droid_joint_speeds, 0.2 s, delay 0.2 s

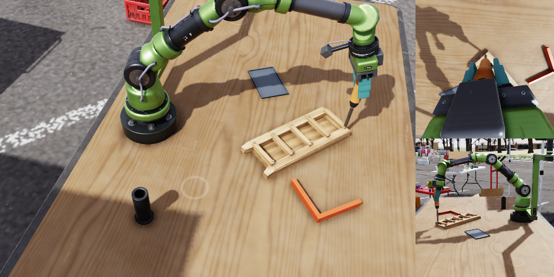R joints -9 42 3 59 -23 76 -24, 583 111 183, 25 5 -97, 24 -97 1, 39. Camera 374 -795 888, -16 65 -74, 97 24 1

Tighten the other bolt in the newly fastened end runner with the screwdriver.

[0.13, -0.25, 0.03, 0.44, 0.32, -0.43, 0.00, 0.69]
